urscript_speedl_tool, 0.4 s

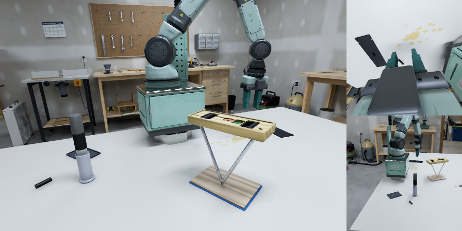R 321 217 797, -5 100 4, -97 -4 -24, 40. Camera 370, -1 30 95, 100 4 0

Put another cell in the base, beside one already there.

speedl(in_tool([-0.177, -0.074, 0.099, 0.04, 0.08, -0.54]), a=5)
rq_move(147)
